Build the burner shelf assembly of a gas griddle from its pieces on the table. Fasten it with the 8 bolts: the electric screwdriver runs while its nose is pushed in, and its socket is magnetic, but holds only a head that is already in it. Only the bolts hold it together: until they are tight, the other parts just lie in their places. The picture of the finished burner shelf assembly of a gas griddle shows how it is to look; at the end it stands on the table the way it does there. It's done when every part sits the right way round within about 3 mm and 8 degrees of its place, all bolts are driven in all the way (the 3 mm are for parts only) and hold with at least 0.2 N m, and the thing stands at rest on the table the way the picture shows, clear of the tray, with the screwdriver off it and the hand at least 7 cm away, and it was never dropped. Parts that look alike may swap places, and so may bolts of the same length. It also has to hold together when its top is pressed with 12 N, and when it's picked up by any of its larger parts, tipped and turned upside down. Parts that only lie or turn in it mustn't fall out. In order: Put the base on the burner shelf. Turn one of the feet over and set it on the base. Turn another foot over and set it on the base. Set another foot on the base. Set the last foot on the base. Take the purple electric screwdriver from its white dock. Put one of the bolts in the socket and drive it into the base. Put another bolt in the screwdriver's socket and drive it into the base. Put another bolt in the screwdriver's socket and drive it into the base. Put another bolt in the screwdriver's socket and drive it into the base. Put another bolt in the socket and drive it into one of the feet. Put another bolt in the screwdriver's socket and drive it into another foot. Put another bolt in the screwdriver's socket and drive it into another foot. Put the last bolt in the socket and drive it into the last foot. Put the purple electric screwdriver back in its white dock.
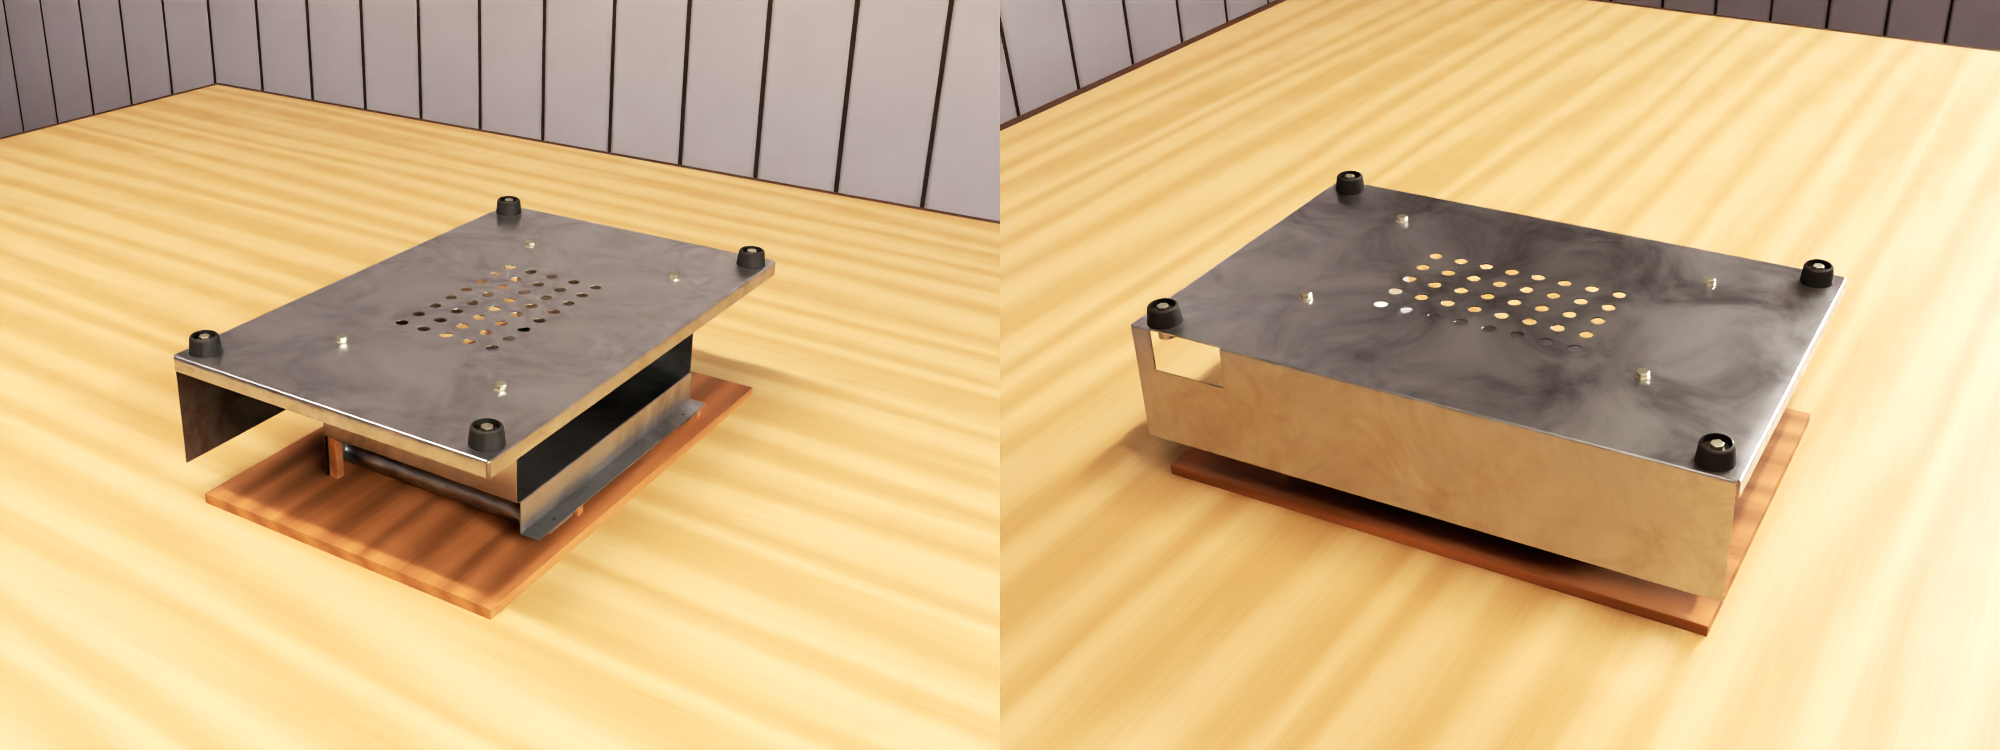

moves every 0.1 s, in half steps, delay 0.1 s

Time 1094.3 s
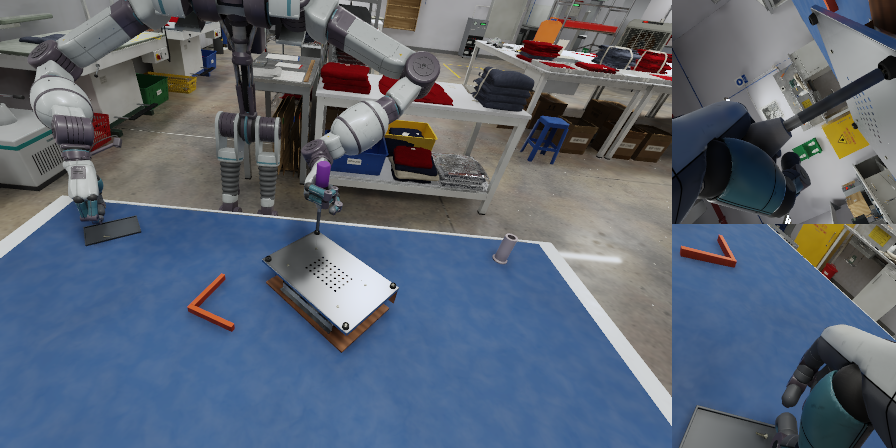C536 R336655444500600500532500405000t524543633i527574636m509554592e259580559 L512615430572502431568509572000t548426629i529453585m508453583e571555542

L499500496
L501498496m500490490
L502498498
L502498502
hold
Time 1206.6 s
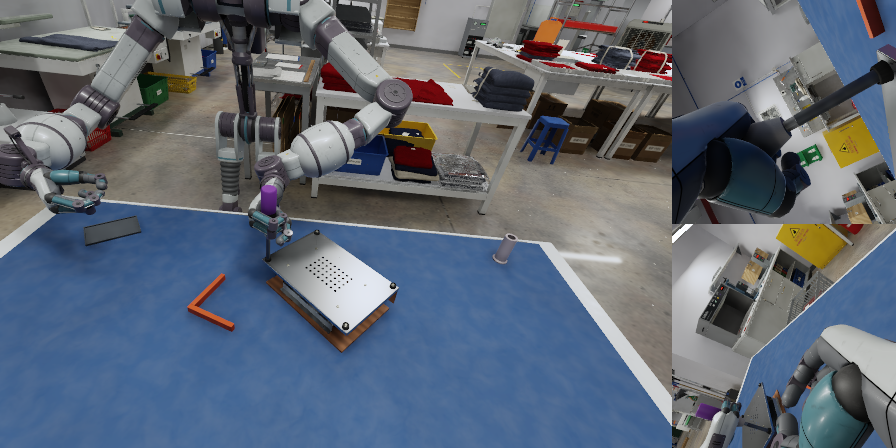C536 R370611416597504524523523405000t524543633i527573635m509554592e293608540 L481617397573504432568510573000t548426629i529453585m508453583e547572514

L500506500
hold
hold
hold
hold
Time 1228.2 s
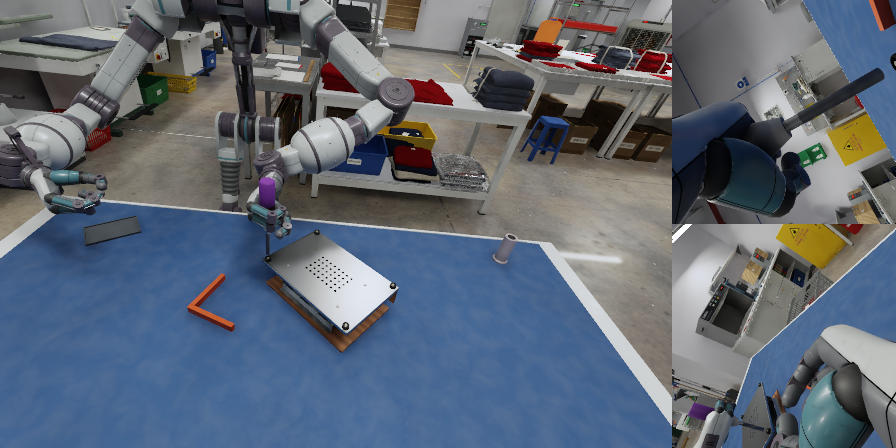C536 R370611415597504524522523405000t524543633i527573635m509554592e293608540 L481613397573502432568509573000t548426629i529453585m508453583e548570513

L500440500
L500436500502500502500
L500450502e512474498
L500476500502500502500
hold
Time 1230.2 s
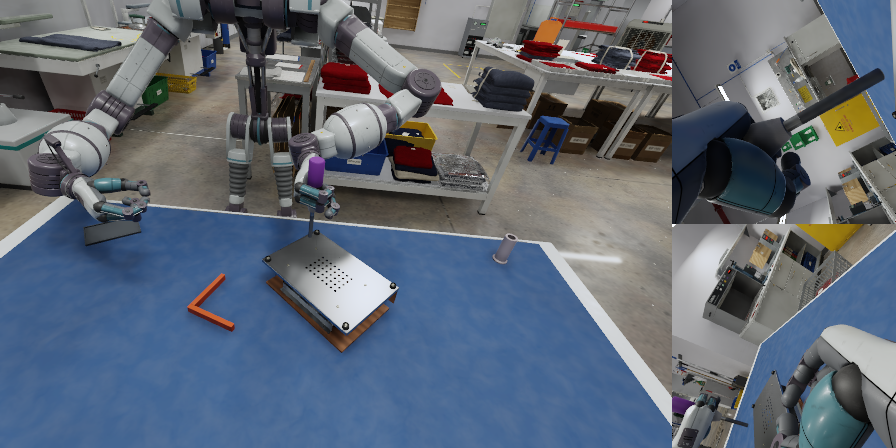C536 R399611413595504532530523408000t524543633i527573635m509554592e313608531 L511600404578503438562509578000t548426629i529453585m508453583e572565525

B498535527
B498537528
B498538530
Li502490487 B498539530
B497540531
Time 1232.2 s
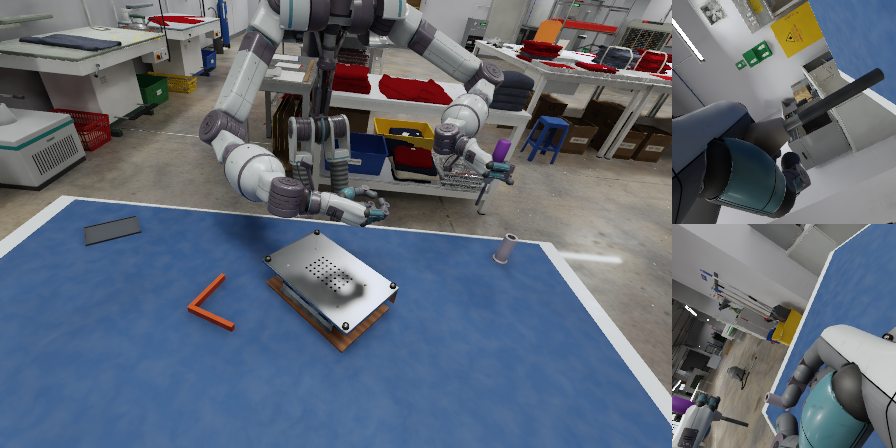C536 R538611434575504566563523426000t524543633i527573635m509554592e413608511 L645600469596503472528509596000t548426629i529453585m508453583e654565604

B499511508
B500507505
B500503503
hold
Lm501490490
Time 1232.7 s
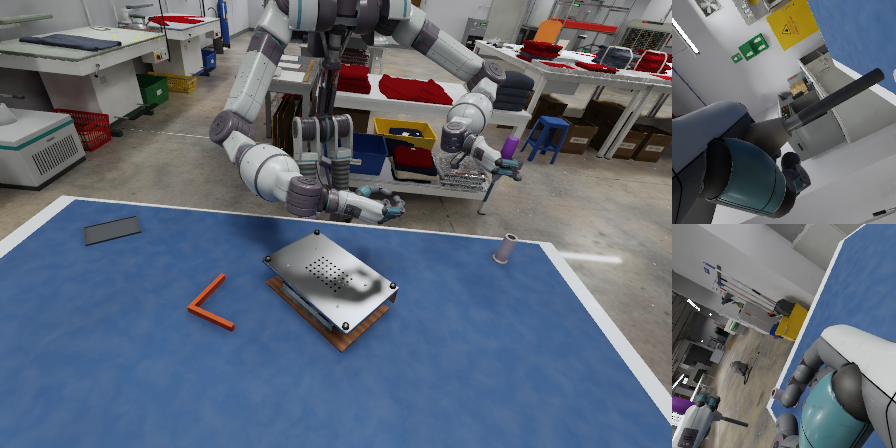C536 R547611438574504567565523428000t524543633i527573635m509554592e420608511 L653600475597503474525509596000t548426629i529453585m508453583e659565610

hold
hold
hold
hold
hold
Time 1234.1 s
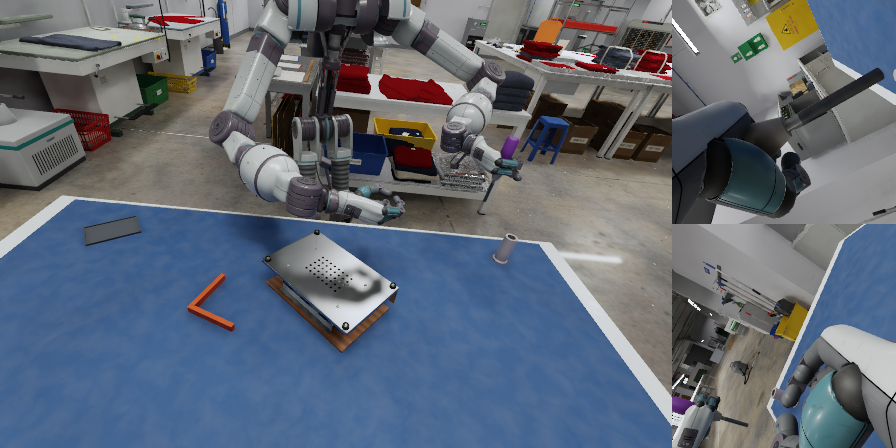C536 R546611438574504567565523428000t524543633i527573635m509554592e420608511 L652600475597503475525509596000t548426629i529453585m508453583e659565610

L529492452502514502500
L537494437502520502500
L545496424502524502500e506476485
L551496414502528502500
L546508420500528502500
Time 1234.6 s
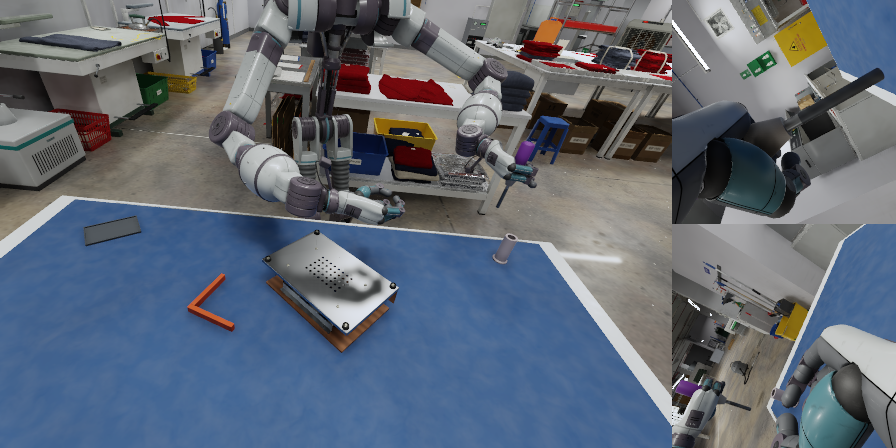C536 R547611438574504567565523428000t524543633i527573635m509554592e420608511 L660599461593502463537508592000t548426629i529453585m508453583e659562607

L535532438498524502500m500490489
L519552464500518502500e490516486
L504554486500512502500
L494542499500508500500
L493536505
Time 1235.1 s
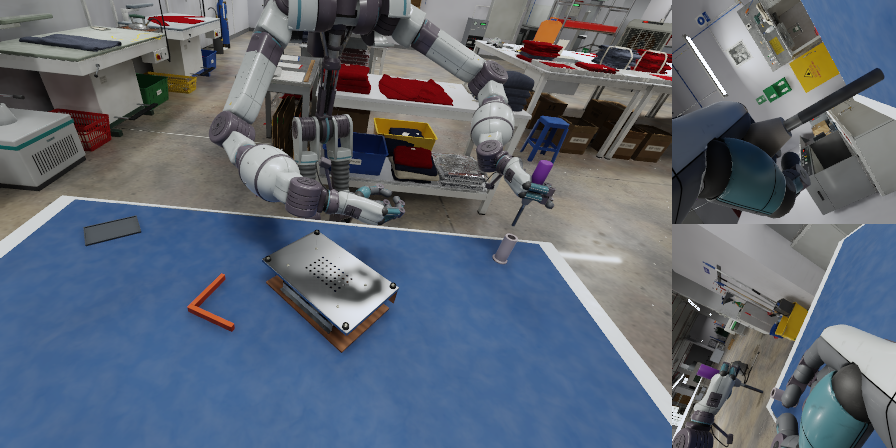C536 R547611438574504567565523428000t524543633i527573635m509554592e420608511 L667607447585500448552509585000t548426629i529453585m508453583e657565602

L495522503
hold
hold
hold
hold
Li501490486
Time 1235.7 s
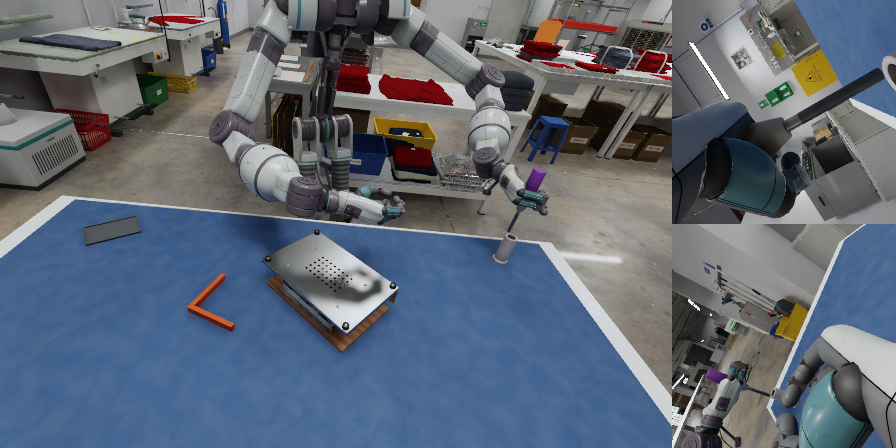C536 R546611438574504567565523428000t524543633i527573635m509554592e420608511 L667612447584500446554508584000t548426629i529453585m508453583e656567603

hold
hold
hold
hold
hold
hold
hold
hold
hold
Li502490487
hold
hold
hold
Lm500490490
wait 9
Lm500490489
L500500500
L505502497
L507504491
L510506485499502504500
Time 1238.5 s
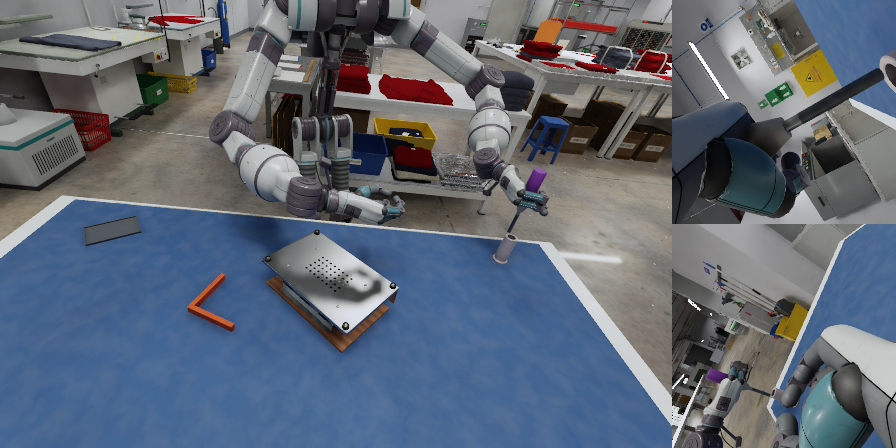C536 R546611438574504567565523428000t524543633i527573635m509554592e420608511 L667613447584500446554508584000t548426629i529453585m508453583e656568602

L512510484
L514516486e496500483
L510524487502500502500
L505536493
L500548498
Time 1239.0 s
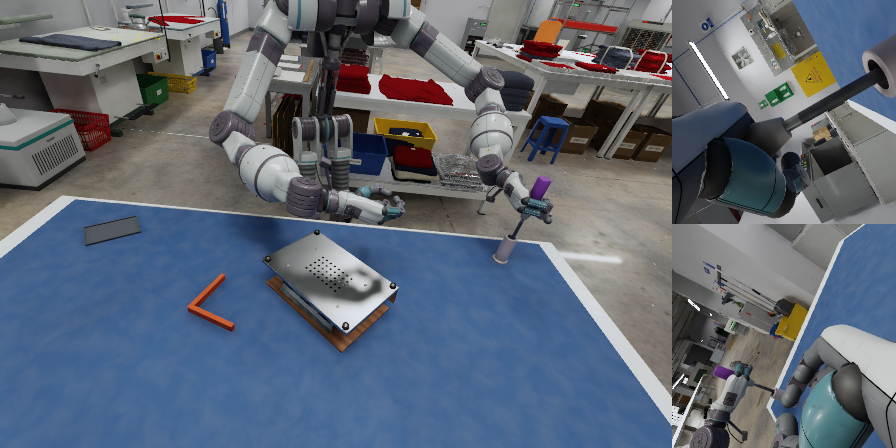C536 R547611438574504567565523428000t524543633i527573635m509554592e420608511 L670617443584501445554509583000t548426629i529453585m508453583e654569599

L500560502
L500566500
L500562500e480524483
L498554502
L498536502
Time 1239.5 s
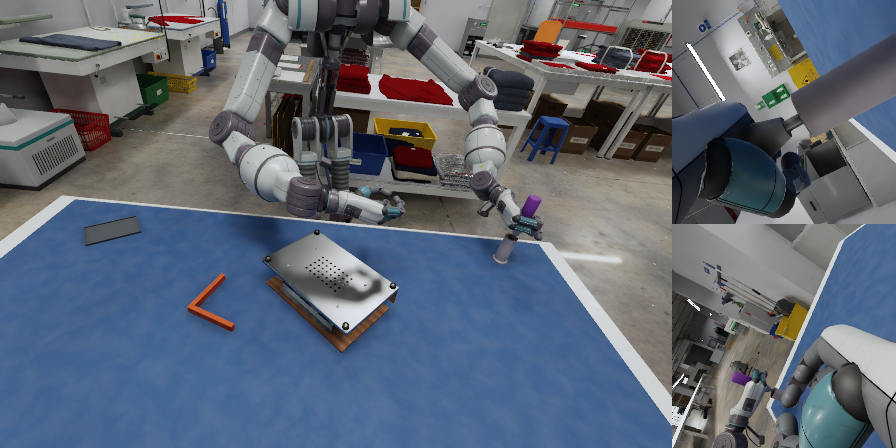C536 R547611438574504567565523428000t524543633i527573635m509554592e420608511 L670634443584501445554509583000t548426629i529453585m508453583e649577595

L500524502
L500514502
L500516502502500502500
L500516502
hold
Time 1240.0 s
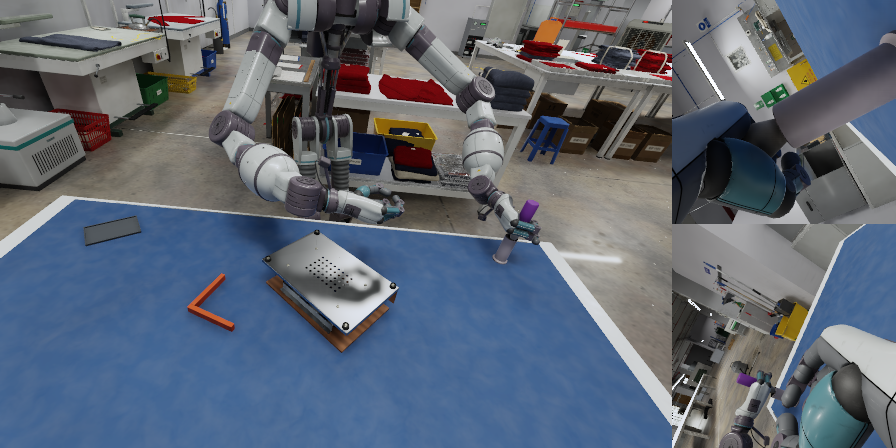C536 R546611438574504567565523428000t524543633i527573635m509554592e420608511 L670637443584502446554510584000t548426629i529453585m507453583e647579593

hold
L498514502
hold
hold
Lt498497499i500499500m500499499
Lt498511511i500502525m500502508
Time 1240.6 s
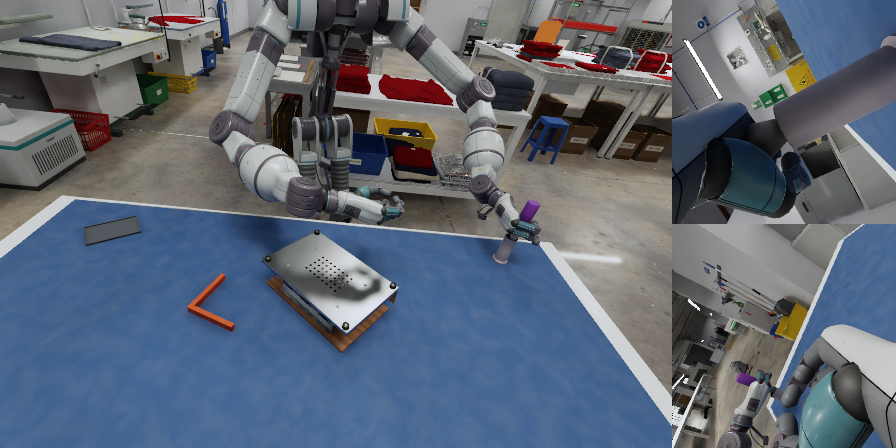C536 R546612438574504567565523428000t524543633i527573635m509554592e420608511 L670637443584505446554510584000t548426629i529453585m507453583e647578594

Lt496540525i502482558m500488542
Lt483566523i503438567m499451564
Lt476565511i503424545m497427556
Lt482548499i499442510m497439527
Lt488525495i498476497m501468504
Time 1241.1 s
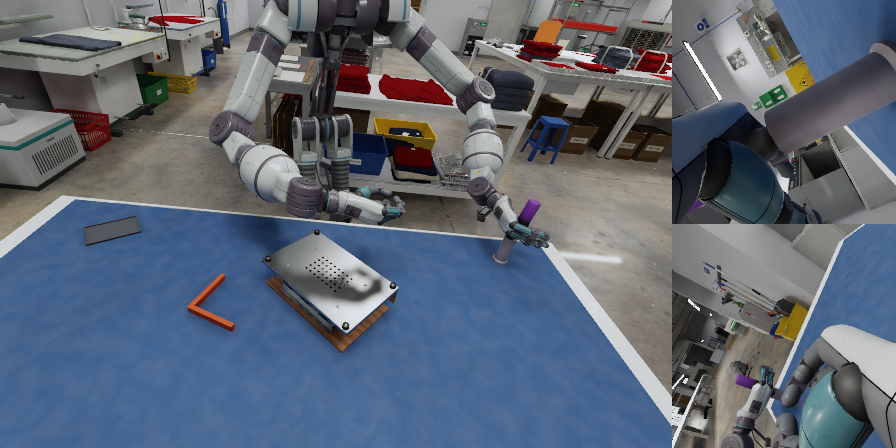C536 R547611438574504567565523428000t524543633i527573635m509554592e420608511 L670639443584503446554510584064t533488657i532398658m505410650e647579593

Li498488497m501481500
hold
Lm500493500
Lt500501500
hold
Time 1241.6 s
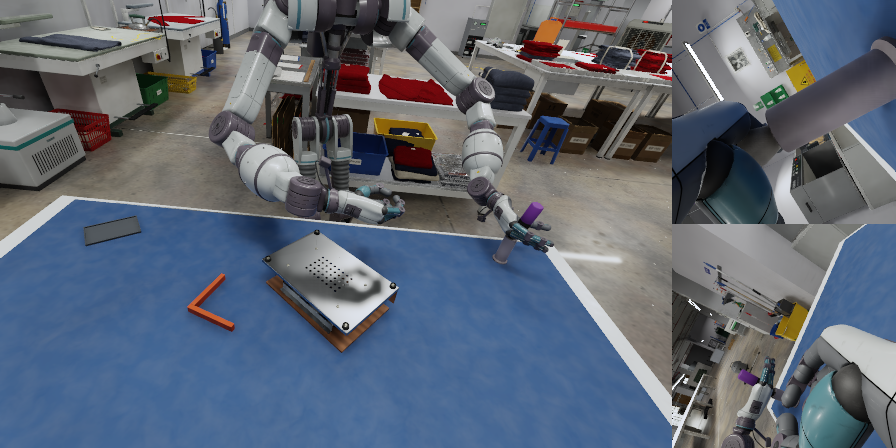C536 R546611438574504567565523428000t524543633i527573635m509554592e420608511 L670639443584502445554509584119t521513652i530372654m506370655e647579593

L498502502
L491502507
L482502512
L473502518
L464500523
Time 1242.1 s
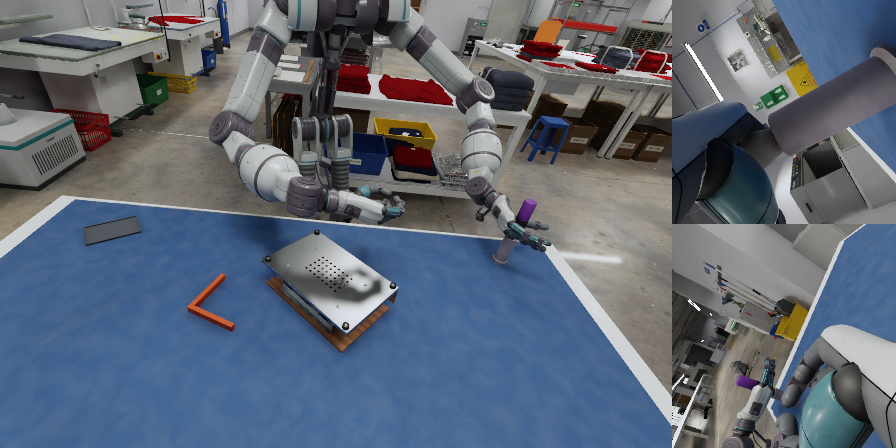C536 R546611438574504567565523428000t524543633i527573635m509554592e420608511 L669639444584502445554509584119t521514652i529372654m506370655e647580595

L455500530
L446500537e508502525
L435500543
L427494546
L426482550e508500531
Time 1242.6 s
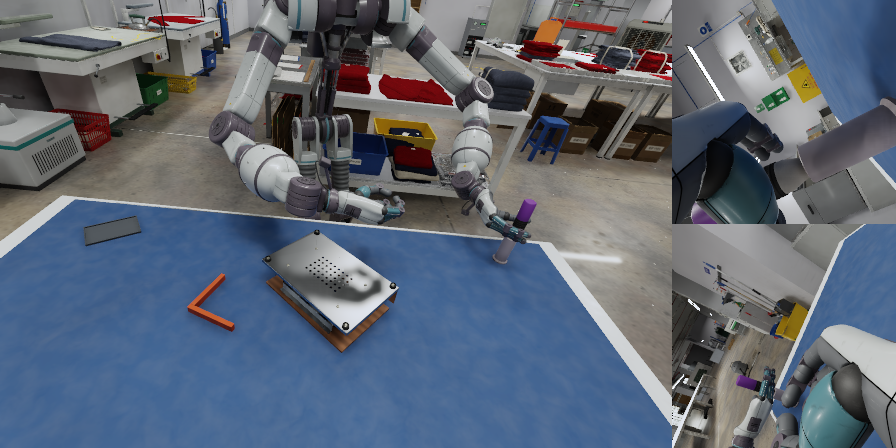C536 R546611438574504567565523428000t524543633i527573635m509554592e420608511 L655639452584502445554509583119t522514652i529372654m506370655e649580601

L430468548
L439458542
L448458535
L460462525
L471470518e509490507
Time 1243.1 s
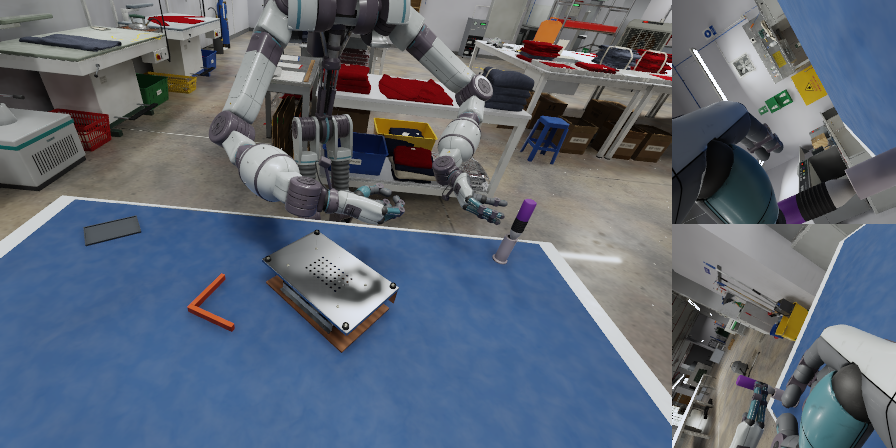C536 R546611438574504567565523428000t524543633i527573635m509554592e420608511 L638630464584502445554509583119t522514652i529372654m506370655e651579609

L484486510
hold
hold
hold
L500500500
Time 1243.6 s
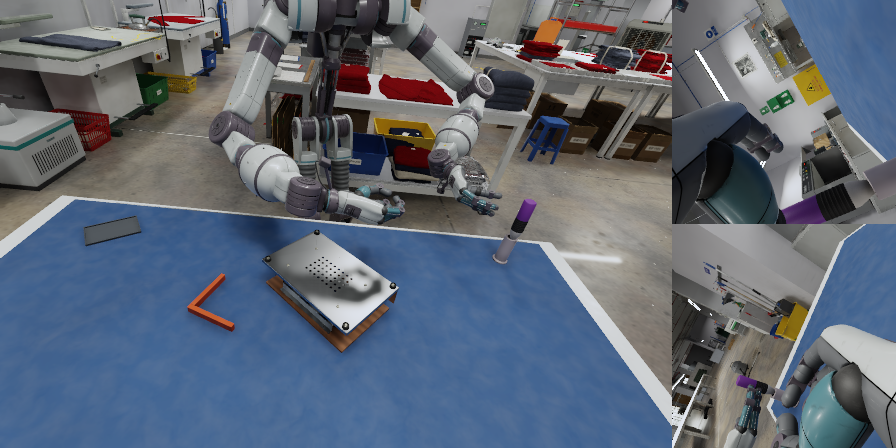C536 R546611438574504567565523428000t524543633i527573635m509554592e420608511 L634626466584502445554509584119t522514652i529372654m506370655e652578610

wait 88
Ri500501500
R487496504t501498500i500503500
R468492510t501499500i500501500
R439484515t500496500i499503500
R416476522t500498500
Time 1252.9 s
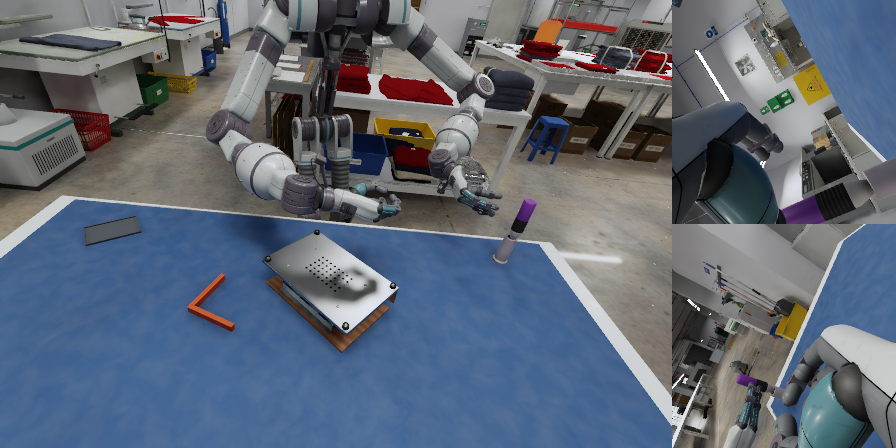C536 R542610439574504567565523428002t524542633i527575635m509554592e417608512 L634627466584502445554509583119t522514652i529372654m506370655e652578610

R403472526t500496500i499504500
R401468526
R401468526t500497500i500503500
R401470526t500497500e420468535
R416476522t500497500i500503500
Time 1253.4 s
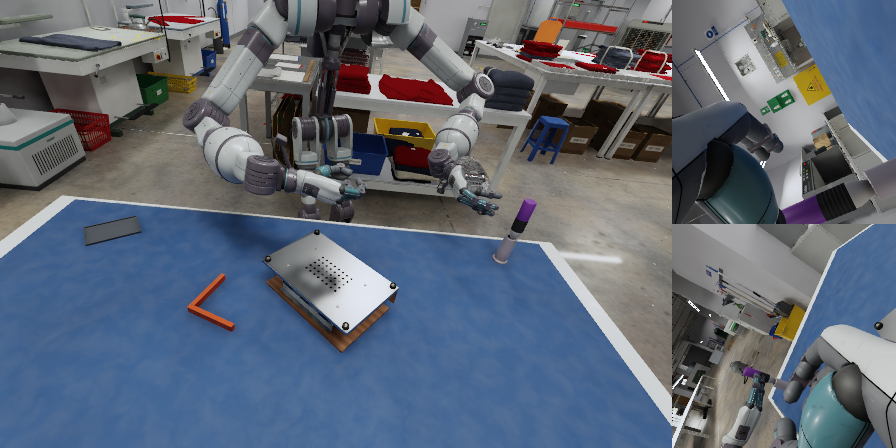C536 R520603445574504567564523427009t524538633i526579635m509554593e396603521 L634626466584502445554509583119t522514652i529372654m506370655e652578610

R435480517t500494501i499505500
R462490511t500492501i499508500
Rt500490502i499509500
Rt500494500
hold
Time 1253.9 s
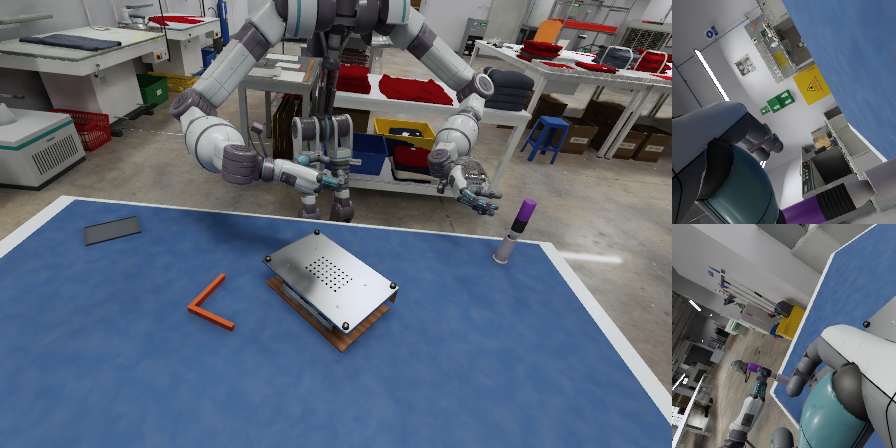C536 R505599449574504567565523427023t524528634i525588635m509554593e385598526 L634626466584502445554509583119t522514652i529372654m506370655e652578610

hold
hold
hold
hold
R500500500
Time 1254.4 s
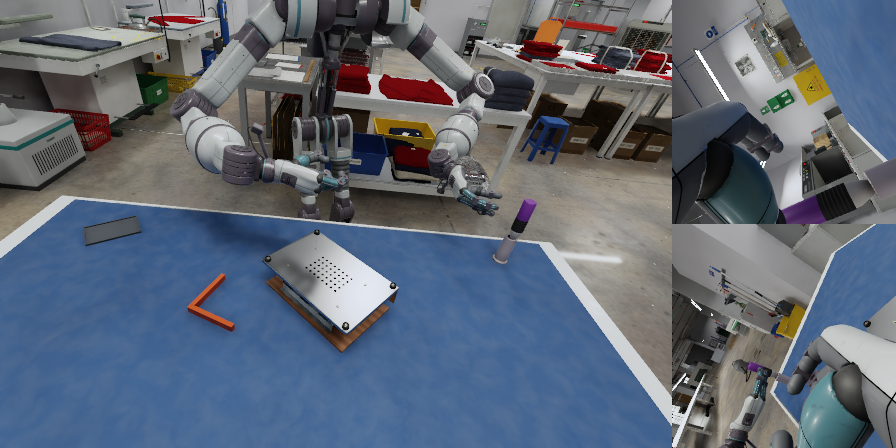C536 R505599448574504567565523428027t524526633i525591635m509554593e385599526 L634626466584502445554509584119t522514652i529372654m506370655e652578610

hold
hold
hold
hold
hold
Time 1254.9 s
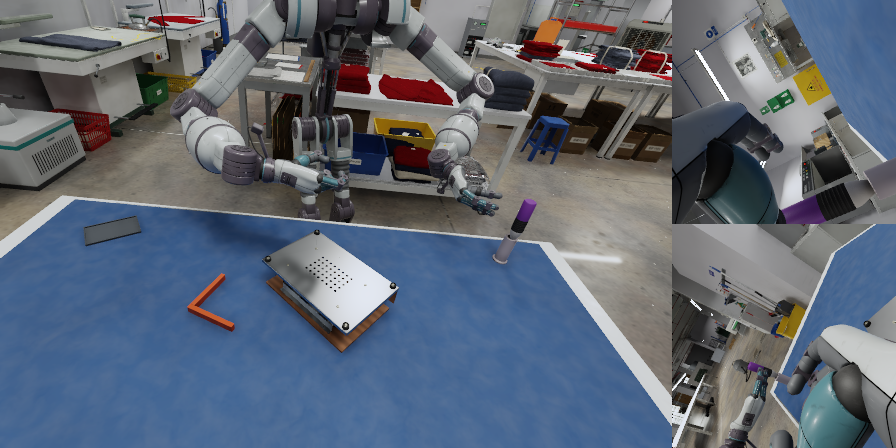C536 R505599448574504567565523428027t524526633i525591635m509554593e385599526 L634626466584502445554509584119t522514652i529372654m506370655e652578610

done
